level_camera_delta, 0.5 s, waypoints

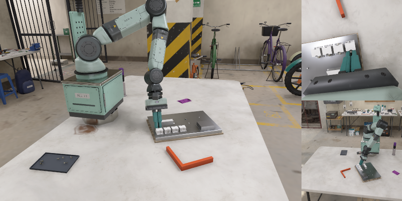R 21 468 852, 7 92 -38, -98 -1 -19, 6. Camera 1271, -1 37 93, 100 2 0

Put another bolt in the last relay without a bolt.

R500503500500499500499
